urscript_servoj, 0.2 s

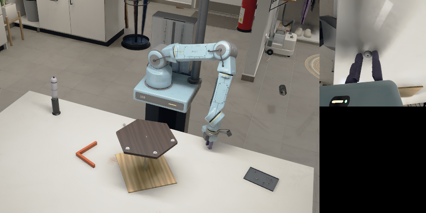R joints -79 64 -30 109 62 33 39, 316 397 14, 0 0 -100, 77 64 0, 24. Torso joints 585. Base. Camera 1853 623 1266, -79 -27 -56, -36 93 6
servoj([-1.3851, 1.1181, -0.5225, 1.9036, 1.0803, 0.5777, 0.6765])
rq_move(170)
set_torso([0.585])
set_base([0.000, 0.000, 0.0000])

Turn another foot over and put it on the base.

servoj([-1.3854, 1.1161, -0.5188, 1.9068, 1.0819, 0.5728, 0.6693])
rq_move(199)
